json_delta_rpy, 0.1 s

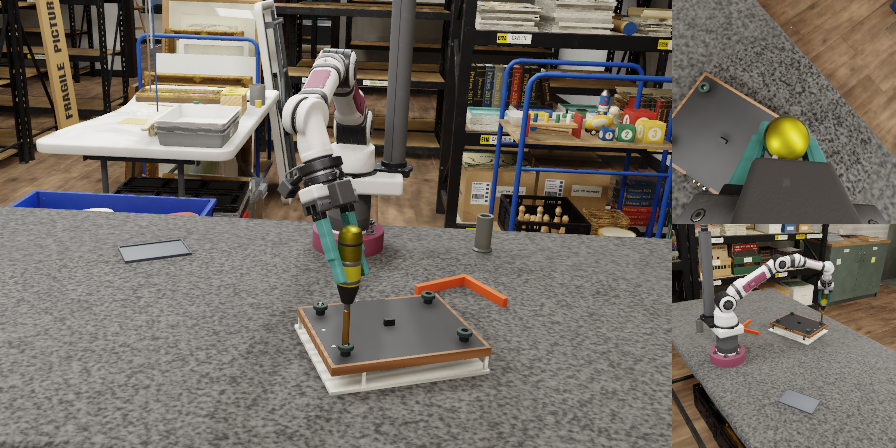R 608 17 190, 32 33 -89, 72 -70 0, 36. Camera 1596 27 608, -94 -3 -33, -5 100 4

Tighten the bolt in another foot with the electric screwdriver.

{"arm": {"grip": 0.00}}
